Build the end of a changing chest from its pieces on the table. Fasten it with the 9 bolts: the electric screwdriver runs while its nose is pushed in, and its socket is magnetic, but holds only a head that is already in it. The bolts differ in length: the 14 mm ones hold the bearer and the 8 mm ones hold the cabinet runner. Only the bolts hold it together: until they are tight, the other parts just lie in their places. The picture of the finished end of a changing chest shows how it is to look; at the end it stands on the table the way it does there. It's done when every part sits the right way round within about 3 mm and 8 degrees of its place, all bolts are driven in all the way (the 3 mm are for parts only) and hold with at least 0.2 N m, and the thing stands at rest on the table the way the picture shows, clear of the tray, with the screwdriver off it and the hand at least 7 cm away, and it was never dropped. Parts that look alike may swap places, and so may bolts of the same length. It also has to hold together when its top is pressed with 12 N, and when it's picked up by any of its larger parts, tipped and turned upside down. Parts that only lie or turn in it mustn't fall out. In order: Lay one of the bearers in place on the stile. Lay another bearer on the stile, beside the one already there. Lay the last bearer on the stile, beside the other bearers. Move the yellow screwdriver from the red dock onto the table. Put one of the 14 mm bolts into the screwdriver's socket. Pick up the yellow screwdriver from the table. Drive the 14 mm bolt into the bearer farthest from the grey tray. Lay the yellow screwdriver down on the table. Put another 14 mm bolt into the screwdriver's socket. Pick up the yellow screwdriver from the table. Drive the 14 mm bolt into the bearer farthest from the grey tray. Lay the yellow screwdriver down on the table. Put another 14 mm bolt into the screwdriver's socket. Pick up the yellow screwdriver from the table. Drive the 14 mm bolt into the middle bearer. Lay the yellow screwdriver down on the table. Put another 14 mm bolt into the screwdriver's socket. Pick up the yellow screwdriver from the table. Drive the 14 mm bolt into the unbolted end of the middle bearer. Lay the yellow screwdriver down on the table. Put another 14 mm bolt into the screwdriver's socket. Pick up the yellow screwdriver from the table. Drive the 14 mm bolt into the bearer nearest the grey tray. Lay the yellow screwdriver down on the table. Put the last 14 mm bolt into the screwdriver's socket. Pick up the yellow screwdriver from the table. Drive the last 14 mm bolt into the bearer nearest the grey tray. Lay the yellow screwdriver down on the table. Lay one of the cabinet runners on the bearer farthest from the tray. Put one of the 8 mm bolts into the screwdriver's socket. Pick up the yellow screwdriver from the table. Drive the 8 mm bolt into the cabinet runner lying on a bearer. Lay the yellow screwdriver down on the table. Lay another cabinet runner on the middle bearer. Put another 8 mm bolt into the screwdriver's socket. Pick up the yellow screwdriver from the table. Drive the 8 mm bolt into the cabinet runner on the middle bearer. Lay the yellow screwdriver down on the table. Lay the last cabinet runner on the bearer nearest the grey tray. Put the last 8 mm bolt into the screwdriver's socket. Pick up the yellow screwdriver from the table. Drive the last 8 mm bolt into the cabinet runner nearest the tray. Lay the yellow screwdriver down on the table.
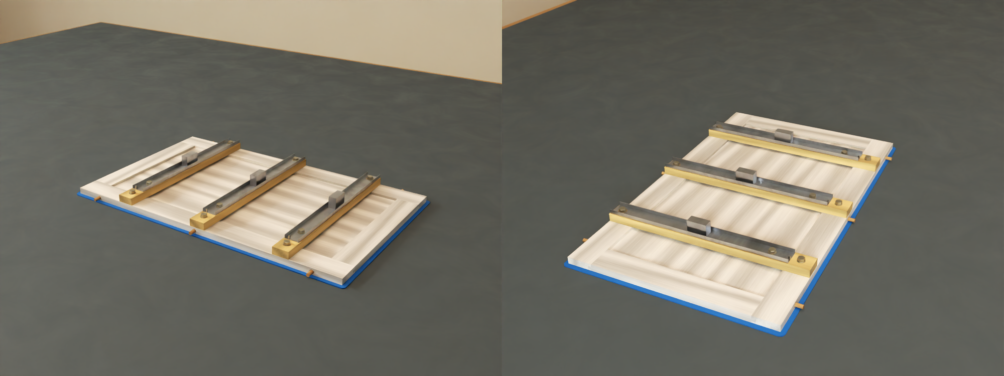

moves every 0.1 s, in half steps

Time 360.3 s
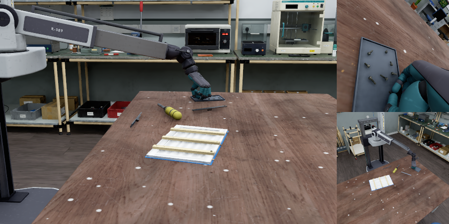C515 R536600677485599496588512453000t518540601i520556602m506535583r491530575l483532566e494541681

R499502497t500502500m500498496r500499496l501499496
Rt500503499i500497499m500499496r500499496l501499496
R501502498t501504499i501497499m500499496r500499496l501499496
R501502498t501505499i501497499m501499496r500499496l501500496
R501504498i501497499m501499496r500499496
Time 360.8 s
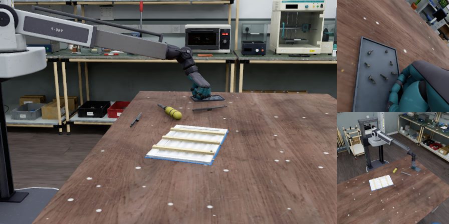C515 R536600676485599496588512453000t518542602i520554601m507533577r492529570l484530560e494541680

Rm500499496r500499496
Ri500496498m500499496r500500496l500500498
Rm500500496r500500496
hold
Rm500501498r500500497l500501500
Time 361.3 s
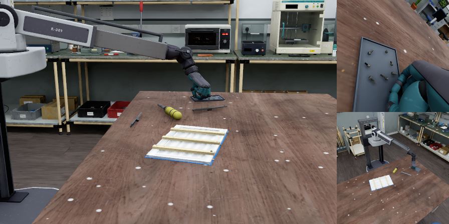C515 R536600677485599496588512454000t518542602i520554602m507532571r492528565l483531556e494541680

Rm500501498
hold
R499502497r500501498
R499496497i501497499
R502490496t500503499
R501482498i500498499r500500498
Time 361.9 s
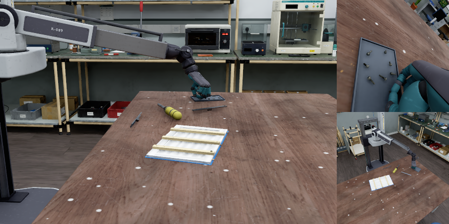C515 R536599676485599496588512453000t518543603i520554602m507533570r492529564l483531556e494540680

R501480498
R500480500m500500501
R501482498r500500499
R501488498l501500502
Rm500500501
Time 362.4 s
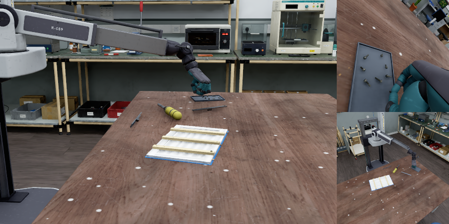C515 R536595676485599496588512453000t518543603i520554602m507533571r492529565l483531557e494537680

hold
Rm500500501
Rt500502499
Rm500500501r499501499
Rl500500502
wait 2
R498492499r500500499
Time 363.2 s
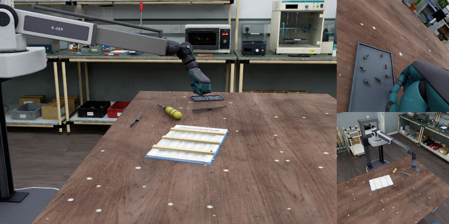C515 R536595676485599496588512453000t518543603i520554602m507532572r492529565l483531558e494537680

R498484499
R497478496502500501500
R495476493502498501500
R488480485504494502500
R481488479505490503500
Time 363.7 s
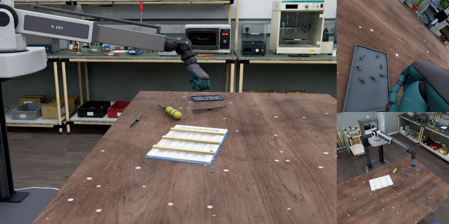C515 R533590675484599497589514456000t518543603i520554602m507532572r492529566l483531558e492532678

R479494476507488504500
R477498475507486504500t500503498
R475500474507486504500
R475500474507488504500
R475498474506488505500
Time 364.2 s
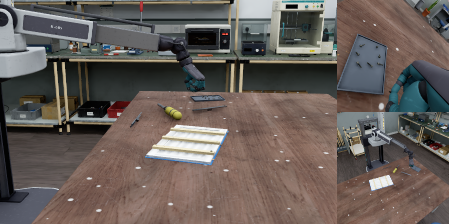C515 R527589668481598501593519468000t518543603i520554602m507532572r492529566l483531558e486530668

R473498473506486505500
R473500473507486504500
R473500473507486504500
R473500473506486505500
R474500471506486505500
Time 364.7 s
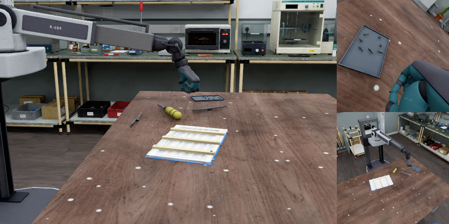C515 R519589662476597504595524482000t518543603i520554602m507532572r492529566l483531558e480529657

R473500473506486505500
R473500473506486505500
R472500472505486507500
R473500470505486507500
R471500469505484507500
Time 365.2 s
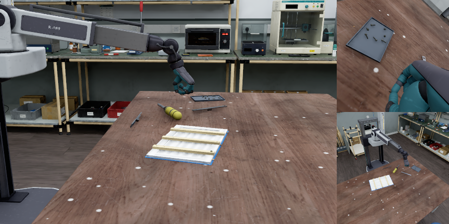C515 R512589655471596505596529495000t518543603i520554602m507532572r492529566l483531558e476529647

R471500469507484508500
R471500469507484508500
R470500471505484507500
R467500468505482507500
R467500468506482510500
